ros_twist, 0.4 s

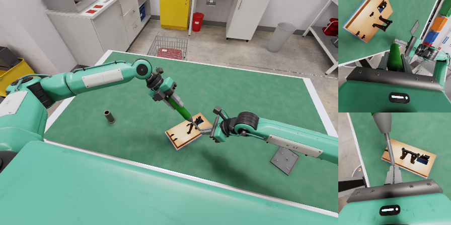R 466 -72 164, 12 59 -80, 98 -21 0, 2. L 494 70 294, -12 -69 -71, 0 -72 70, 33. Base. Camera 126 17 770, 56 13 -82, 23 -97 0

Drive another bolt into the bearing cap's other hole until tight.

right_twist: {linear: {x: 0.001, y: 0.005, z: 0.000}, angular: {x: 0.00, y: 0.00, z: 0.00}}
right_gripper: {position: 0.000}
left_twist: {linear: {x: 0.000, y: 0.000, z: 0.000}, angular: {x: 0.00, y: 0.00, z: 0.00}}
left_gripper: {position: 0.023}
cmd_vel: {linear: {x: 0.000, y: 0.000}, angular: {z: 0.000}}
